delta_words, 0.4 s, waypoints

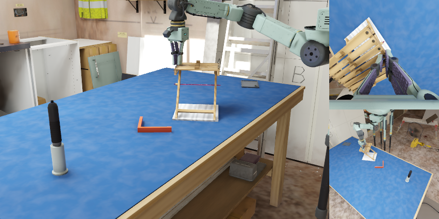R 56 303 1590, 1 100 1, -73 0 68, 5. Base. Camera 529, 0 32 95, 100 1 0

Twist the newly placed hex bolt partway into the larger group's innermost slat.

R right 2 down 2 near 4 cw 36 close 5 B500500500
